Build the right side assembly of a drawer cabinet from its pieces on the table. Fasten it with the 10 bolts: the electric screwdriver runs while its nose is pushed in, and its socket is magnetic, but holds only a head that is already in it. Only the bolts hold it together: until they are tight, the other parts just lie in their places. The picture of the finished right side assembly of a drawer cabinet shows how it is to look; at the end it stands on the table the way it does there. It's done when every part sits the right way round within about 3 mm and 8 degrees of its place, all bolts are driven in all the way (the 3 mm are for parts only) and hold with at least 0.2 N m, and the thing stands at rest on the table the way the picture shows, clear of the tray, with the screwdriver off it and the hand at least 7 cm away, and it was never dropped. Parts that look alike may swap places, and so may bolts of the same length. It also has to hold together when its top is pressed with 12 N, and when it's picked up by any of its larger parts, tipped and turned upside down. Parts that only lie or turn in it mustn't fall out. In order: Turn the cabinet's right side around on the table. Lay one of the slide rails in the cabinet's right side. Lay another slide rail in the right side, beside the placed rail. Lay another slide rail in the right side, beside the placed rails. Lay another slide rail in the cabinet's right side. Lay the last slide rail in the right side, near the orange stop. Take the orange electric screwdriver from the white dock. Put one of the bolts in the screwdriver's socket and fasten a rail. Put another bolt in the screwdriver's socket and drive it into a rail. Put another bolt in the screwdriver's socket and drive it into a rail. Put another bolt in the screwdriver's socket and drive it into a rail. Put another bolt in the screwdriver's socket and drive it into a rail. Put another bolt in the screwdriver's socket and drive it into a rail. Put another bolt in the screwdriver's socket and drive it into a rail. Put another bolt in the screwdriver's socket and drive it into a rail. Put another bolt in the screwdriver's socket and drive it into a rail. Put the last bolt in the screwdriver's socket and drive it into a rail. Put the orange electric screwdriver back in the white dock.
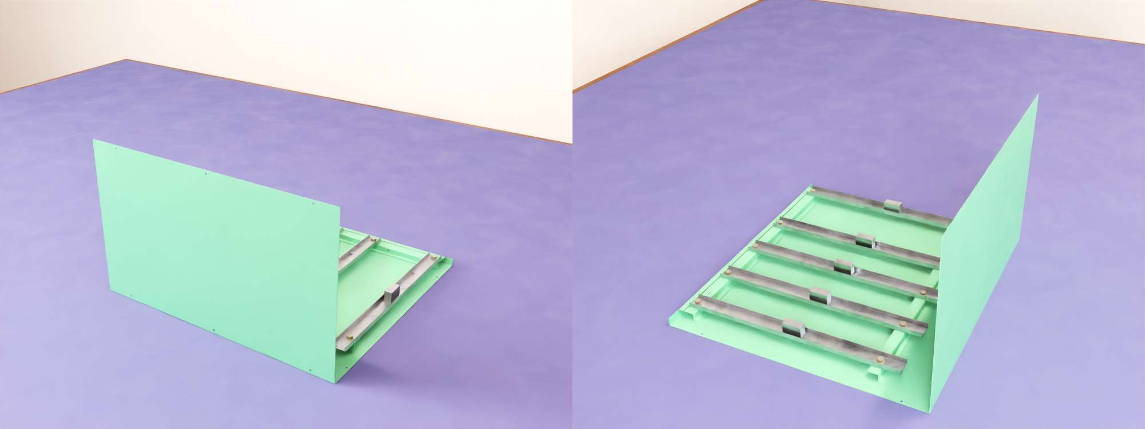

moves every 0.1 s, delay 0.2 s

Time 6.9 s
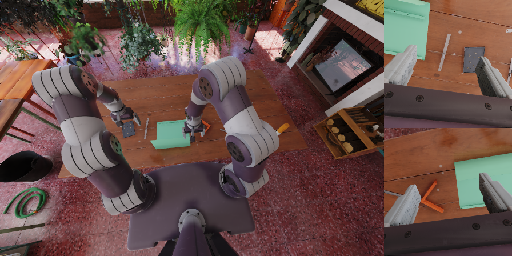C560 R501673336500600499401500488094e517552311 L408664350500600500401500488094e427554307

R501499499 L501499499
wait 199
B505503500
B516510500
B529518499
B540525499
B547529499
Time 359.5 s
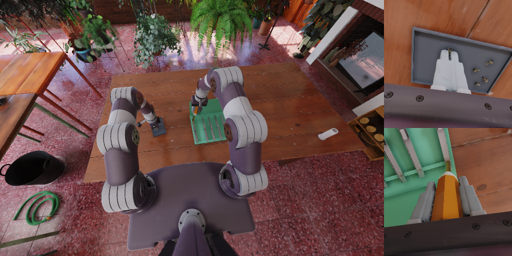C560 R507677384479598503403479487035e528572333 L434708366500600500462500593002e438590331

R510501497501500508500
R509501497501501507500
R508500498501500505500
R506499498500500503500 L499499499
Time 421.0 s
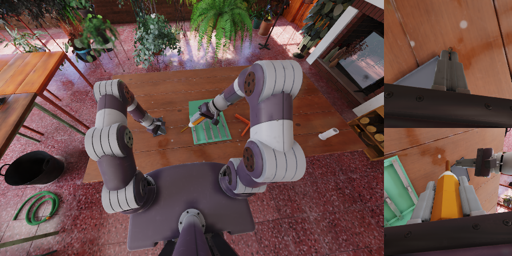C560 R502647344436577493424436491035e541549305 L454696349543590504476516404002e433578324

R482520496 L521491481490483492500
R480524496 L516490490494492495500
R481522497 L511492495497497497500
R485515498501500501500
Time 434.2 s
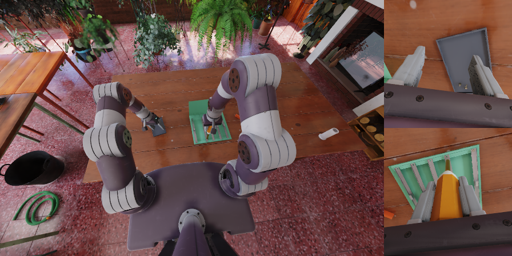C560 R525669344499600501401499488034e533550311 L440694363528596498409527531070e433581325

L484498518509542503500
L484498518510542501500
L485497518510541500500
L486498518509541499500
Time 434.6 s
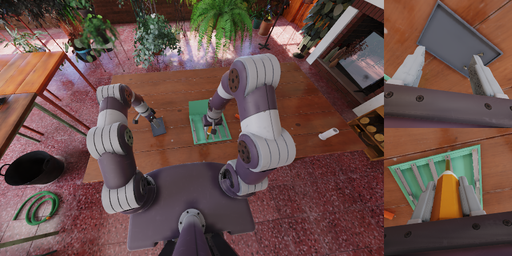C560 R525669344499600501401499488034e533550311 L432693372521598496451514586070e431586328

L487498517508538499500
L489498513507531499500
L492498509506522500500
L496499504503511500500
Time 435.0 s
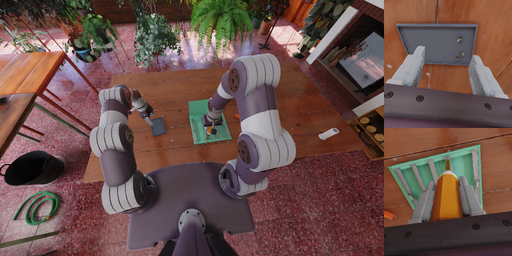C560 R525669344499600501401499488034e533550311 L427693378520598496499504600070e429592329

L499499500501503500500
hold
L501499499
hold
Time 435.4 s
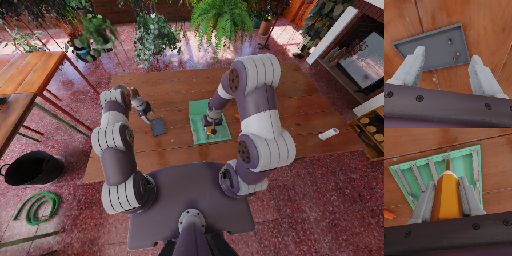C560 R525669344499600501401499488034e533550311 L425693380520598497514501599070e428593330

hold
hold
hold
hold
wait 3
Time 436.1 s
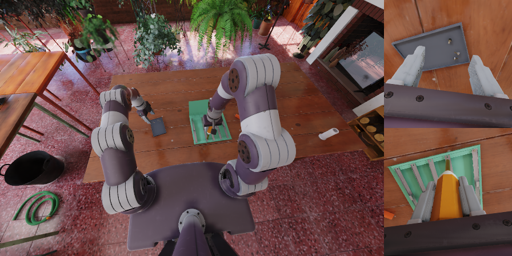C560 R525669344499600501401499488034e533550311 L426693380520598497514501599070e429593330

hold
hold
hold
hold
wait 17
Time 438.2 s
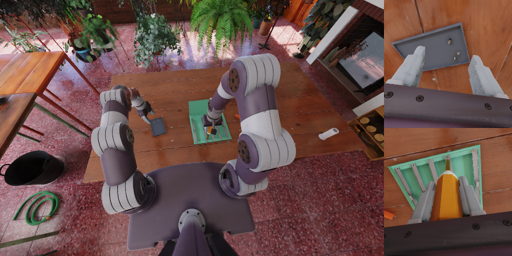C560 R525669344499600501401499488034e533550311 L426693380520598497514501599070e429593330

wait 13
L500499499500500500460
R501500498 L503504499500500500460
R501502496500500499500 L507512499501500500460
R501504495 L509518499501500500477
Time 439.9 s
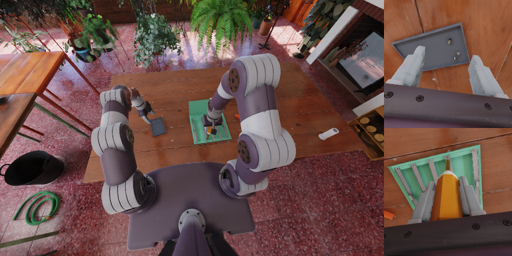C560 R525669344499600501401499488034e533550311 L426693380520598497514501599046e429593330

R500505497 L510519499
R500505499 L508517499
R500503499 L505515499
R501502499 L502512499
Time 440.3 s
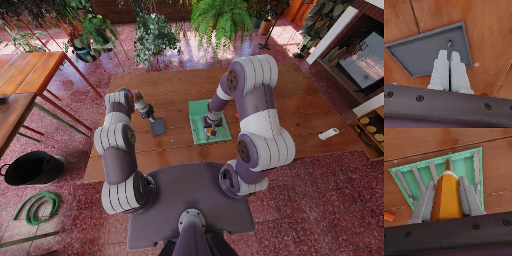C560 R525671343500600501401500488034e533551312 L429700380520598497514500599007e430599331

R501501499 L501509499
L501506499
R500499499 L500505498
R500499499
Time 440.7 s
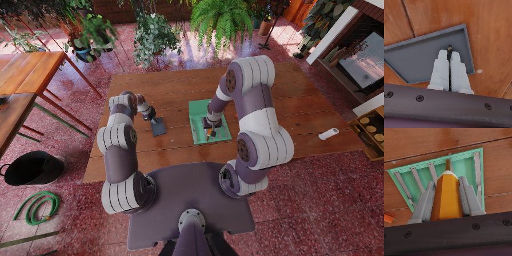C560 R525673343500600501401500488034e533552313 L430706380520598497514500599007e431602332

L500500499
hold
hold
hold
hold
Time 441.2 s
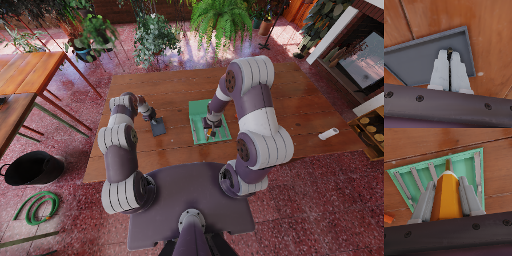C560 R525673343500600501401500488034e532552313 L430707380520598497514500599007e431603332

hold
hold
hold
L500500499500500499500
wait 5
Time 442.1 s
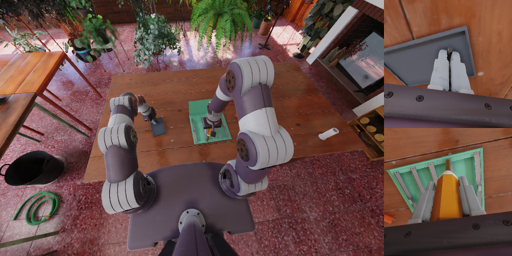C560 R525673343500600501401500488034e532552313 L430706380521598497514500599007e430603332

hold
hold
R500498499
R500497499 L499499499
R499497499
R498498499 L499500500
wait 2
R500498499
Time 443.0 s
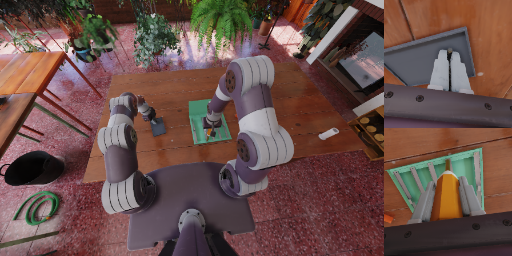C560 R525673343500600501401500488034e532552313 L430706380521598497514500599007e430603332

L500500499500500500503
R500499499 L500500499500500500503
hold
R500499499 L500500499500500500497
R500499499 L500500499500500500490
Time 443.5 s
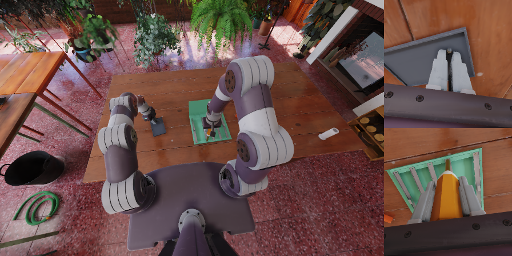C560 R525673343500600501401500488034e532552313 L430706380521598497513500599010e430603332

hold
R500500499
hold
hold
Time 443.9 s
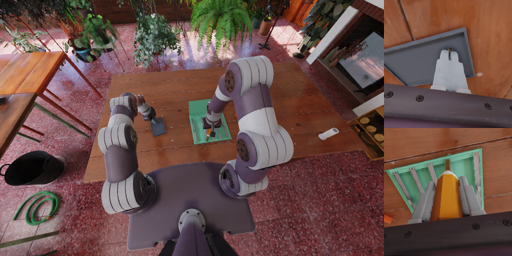C560 R525673343500600501401500488034e532552314 L430706380521598497513500599002e430604332

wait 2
L500498498
L500496498
L501492499
L501487499
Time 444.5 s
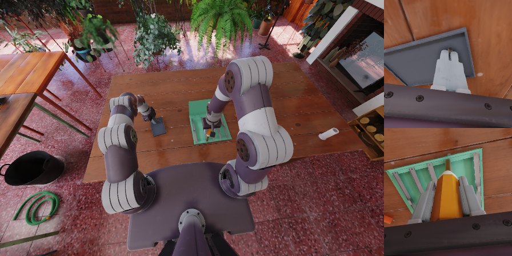C560 R525673343500600501401500488034e532552313 L430706380521598497513500599002e430603332

L501483499
L501483498
L501489498
hold
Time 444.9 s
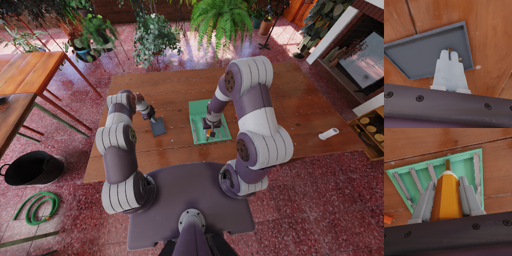C560 R525673343500600501401500488034e532552313 L430700380521598497513500599002e430598331

hold
hold
hold
hold
hold
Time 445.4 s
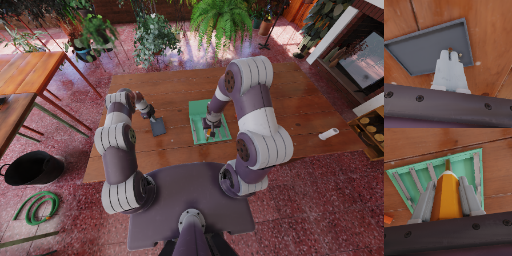C560 R525673343500600501401500488034e532552313 L430699380521598497513500599002e430597331

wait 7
R501499500
R501501500
R502502500
R501502499
R501502499
hold
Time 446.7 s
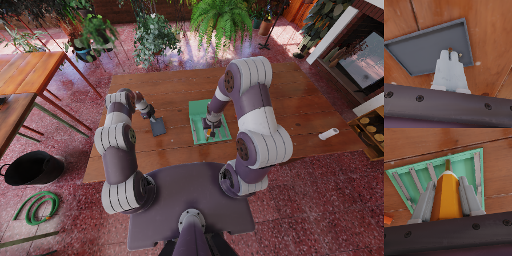C560 R525674343500600501401500488034e532553314 L430699380521598497513500599002e430597331

R501502499
hold
hold
hold
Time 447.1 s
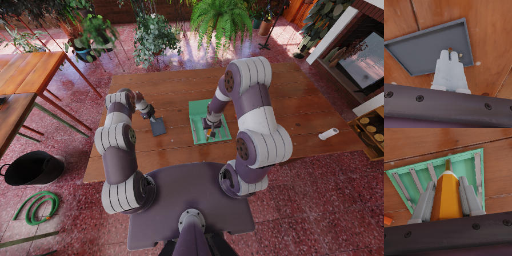C560 R525675343500600501401500488034e532553315 L430699380521598497513500599002e430597331

R500502498
hold
hold
hold
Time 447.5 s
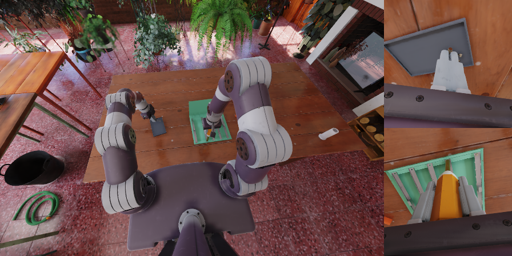C560 R525675343500600501401500488034e532554315 L430699380521598497513500599002e430597331

hold
R501502499
hold
hold
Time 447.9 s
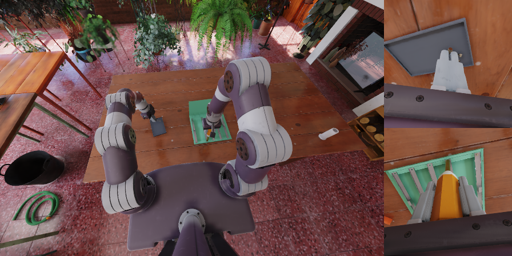C560 R525675343500600501401500488034e532554315 L430699380521598497513500599002e430597331

R500502499
hold
hold
R500502498
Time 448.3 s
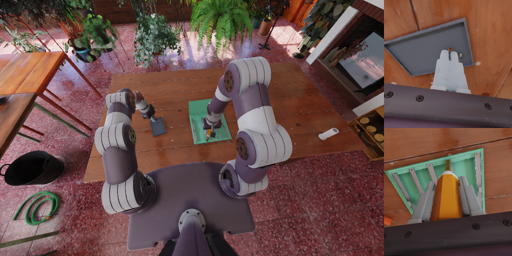C560 R525675343500600501401500488034e532554315 L430699380521598497513500599002e430597331

hold
R501501498
hold
R501502498
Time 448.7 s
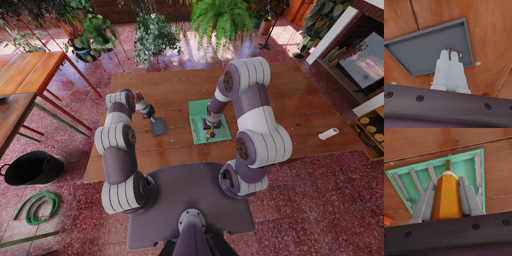C560 R525675343500600501401500488034e532554315 L430699380521598497513500599002e430597331

R501502499
R501502499
hold
hold
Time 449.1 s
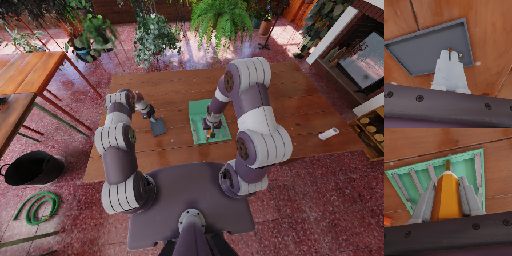C560 R525675343499600501401500488034e532554315 L430699380521598497513500599002e430597331

R500502499
hold
hold
hold
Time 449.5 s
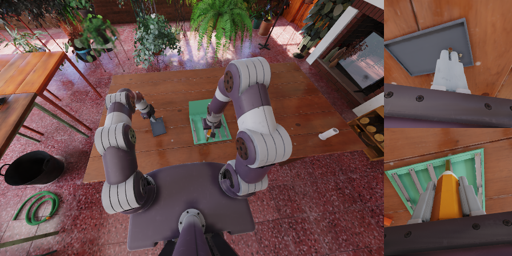C560 R525676343500600501401500488034e532554315 L430699380521598497513500599002e430597331

hold
R501502498
hold
hold
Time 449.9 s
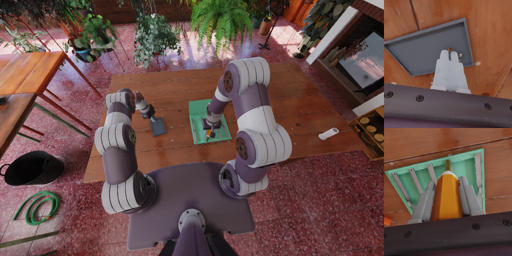C560 R525676343500600501401500487034e532554315 L430699380521598497513500599002e430597331

hold
R500502499
hold
hold
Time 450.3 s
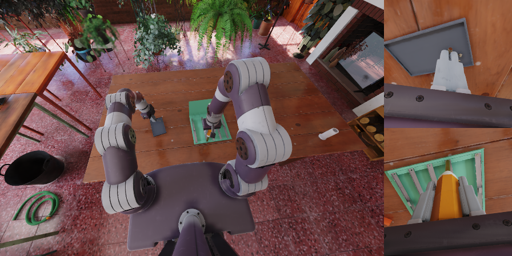C560 R525676343500600501401500488034e532554315 L430699380521598497513500599002e430597331

R501502499
hold
hold
hold
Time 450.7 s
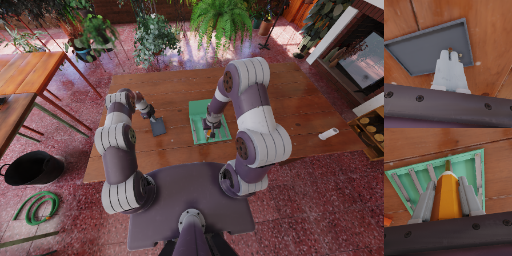C560 R525676343499600501401500488034e532554316 L430699380521598497513500599002e430597331

hold
hold
hold
hold
hold
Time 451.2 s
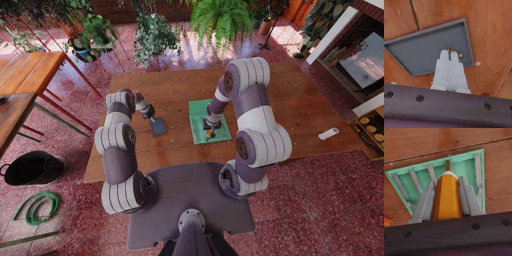C560 R525676343500600501401500488034e532554316 L430699380521598497513500599002e430597331

hold
hold
hold
hold
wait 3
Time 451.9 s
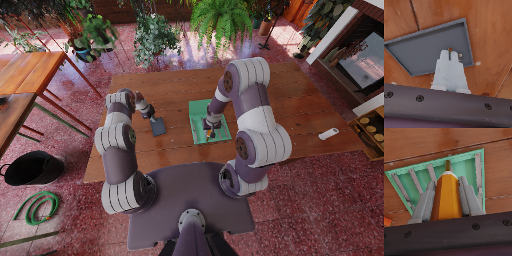C560 R525676343500600501401500488034e532554316 L430699380521598497513500599002e430597331

hold
hold
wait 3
R500499499
R501497499500500501500
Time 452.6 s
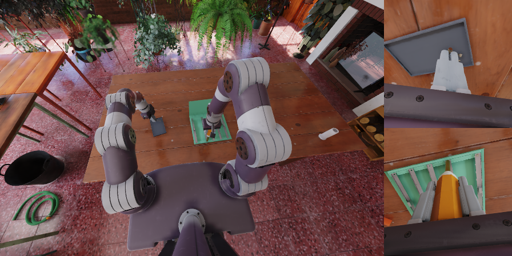C560 R525676343500600501401500488034e532554316 L430699380521598497513500599002e430597331

R503498499500500503500
R505500500499500505500
R508500500499500506500
R509500500499500507500
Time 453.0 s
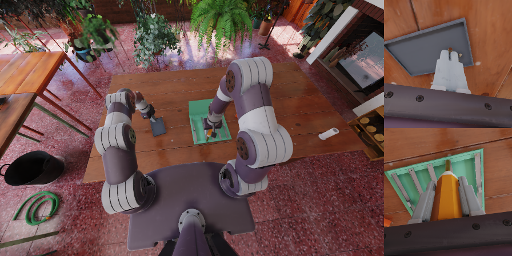C560 R526675343494600500401494488034e534554315 L430699380521598497513500599002e430597331

R510500499499500507500
R510500499499500507500
R511501499499500507500
R511501500499500508500
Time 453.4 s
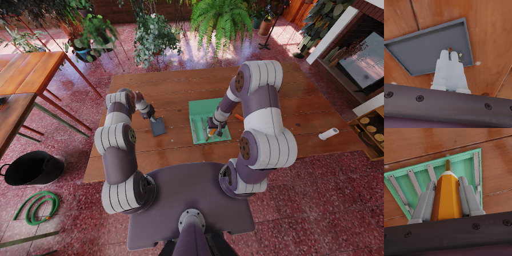C560 R530676343480598499403480488034e541556314 L430699380521598497513500599002e430597331

R511502500499500508500
R510502500499500507500
R509502499499500506500
R508502499499500505500
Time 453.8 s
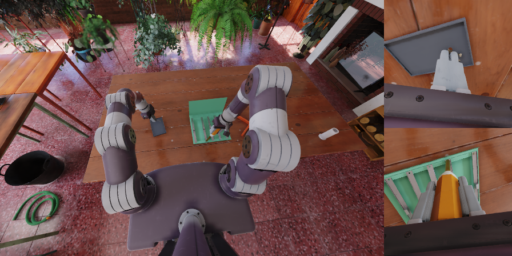C560 R533676344468595497406468489034e549559315 L430699380521598497513500599002e430597331

R506501499500500504500
R504499499500500502500
R503498500
R502495500499500500500
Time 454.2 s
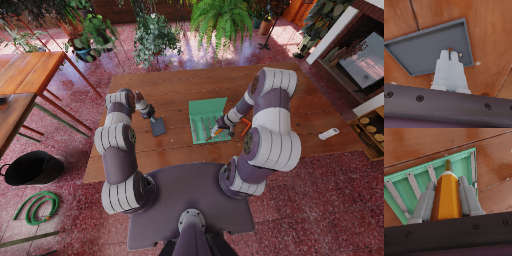C560 R536677344461592497409461489034e553561316 L430699380521598497513500599002e430597331

R502492500
R501489498
L500499499
R500496499
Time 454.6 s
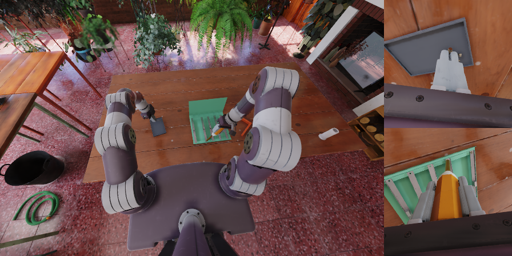C560 R536674344461592496409461489034e553560315 L430699380521598497513500599002e430597331

hold
hold
hold
hold
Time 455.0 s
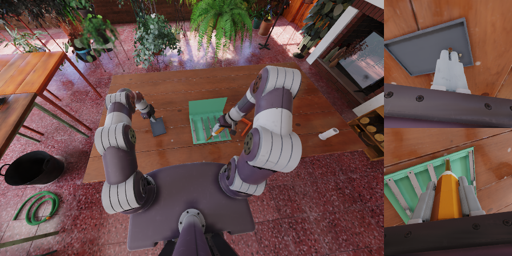C560 R536674344461592496409461489034e553559315 L430699380521598497513500599002e430597331

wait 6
L501496496499495500500
L504492493498487500500
L508491488496476500500
L511493484493466500500
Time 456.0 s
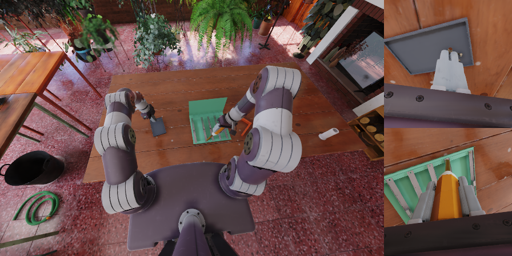C560 R536674344461592496409461489034e553559315 L431698378521598498500502600002e431595330

L513495481491460499500
L514497481490458498500
L515498480490457497500
L516498480489457497500
